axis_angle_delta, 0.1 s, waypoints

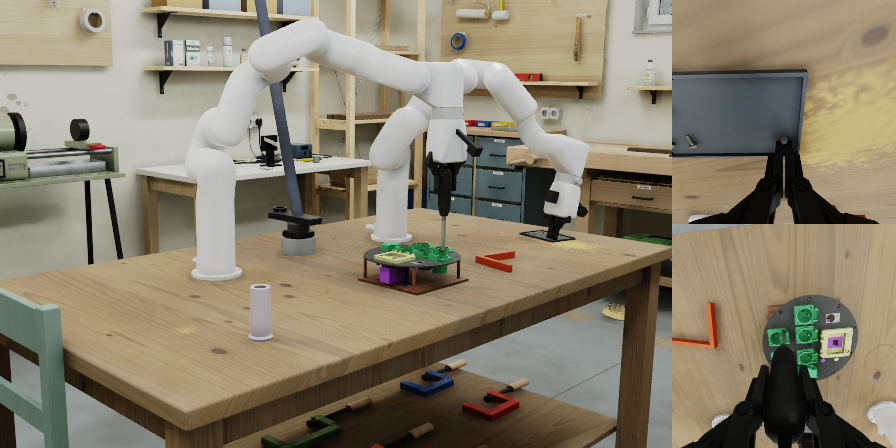R 482 47 246, 1 -1 -100, -10 -99 1, 31. L 423 664 31, -8 -27 -96, 96 -29 0, 1. Camera 1681 -1496 498, -70 69 -18, 70 72 0

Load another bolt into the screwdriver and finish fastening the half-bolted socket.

right position: 0.0 0.0 -0.5; rotation: 0.81 -0.09 -0.58 0.4; gripper: 0.0
left position: -0.1 -0.2 0.6; rotation: 0.66 -0.69 -0.30 0.3; gripper: 0.0
